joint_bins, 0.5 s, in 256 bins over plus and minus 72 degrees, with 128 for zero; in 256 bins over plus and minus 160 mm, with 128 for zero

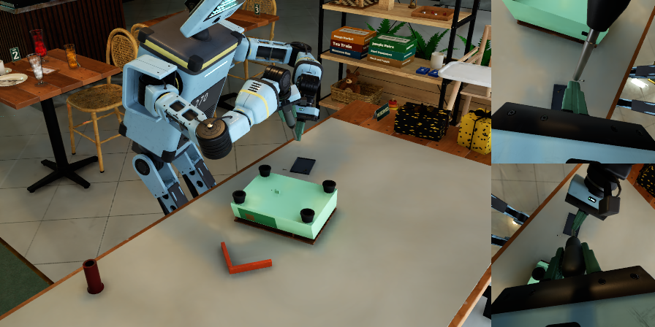R joints 99 28 -67 111 -90 80 -48, 437 -3 283, 0 50 -87, 79 53 31, 32. L joints 94 45 -83 114 -92 61 -26, 440 87 152, 0 -51 -86, -100 0 0, 0. Torso joints 443. Base. Camera 1046 -1544 1060, -39 77 -51, 90 44 -4

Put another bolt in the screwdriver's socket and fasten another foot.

128 128 128 128 128 128 123 0 128 128 128 128 128 128 128 0 128 128 128 128
